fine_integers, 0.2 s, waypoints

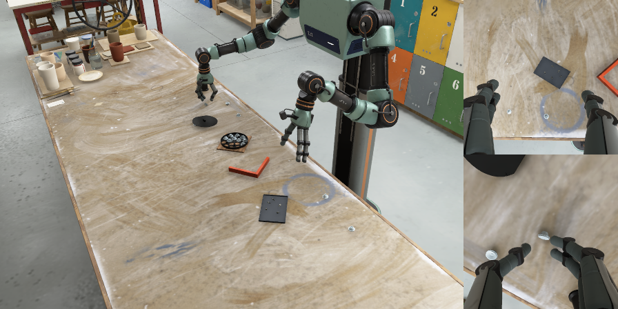R 430 -546 43, 0 0 -100, 68 -73 0, 30, tips 0 -24 146, 12 23 147, -12 23 147. L 502 359 257, 36 10 -93, -14 -98 -16, 126, tips 0 75 145, 12 -74 147, -12 -74 147. Base. Camera 1210 1394 1108, -35 -75 -57, -89 46 -6
43039,-54596,4309,-29200,-11565,24,3010,0,-2427,14567,1151,2293,14653,-1151,2293,14653,50197,35861,25737,-29466,2546,-5346,12610,0,7512,14546,1151,-7407,14654,-1152,-7407,14654,0,0,0

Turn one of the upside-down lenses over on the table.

43119,-54633,4322,-29169,-11547,32,2990,0,-2389,14585,1152,2325,14662,-1151,2325,14662,50265,35835,25716,-29465,2548,-5341,12610,0,7516,14544,1151,-7410,14652,-1152,-7410,14652,-2,1,0
